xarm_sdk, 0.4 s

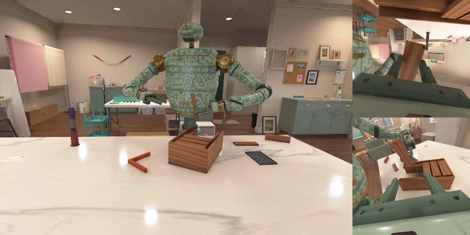R 399 -75 269, 0 96 -28, 100 1 3, 66. L 376 129 228, 0 -96 -29, 98 -6 19, 43. Base. Camera 1347 317 417, -93 -30 -23, -31 95 2
right.set_servo_cartesian([398.8, -74.7, 269.1, 174.4, -73.6, 96.1])
right.set_gripper_position(507)
left.set_servo_cartesian([376.2, 129.2, 227.6, 146.0, 69.7, 54.0])
left.set_gripper_position(330)
base.move(0.0, 0.0, 0.0)

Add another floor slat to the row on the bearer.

right.set_servo_cartesian([398.8, -55.8, 284.4, 173.1, -86.0, 97.0])
left.set_servo_cartesian([393.7, 40.9, 253.8, 147.3, 85.3, 57.4])
left.set_gripper_position(253)
base.move(0.0, -0.2, 0.0)
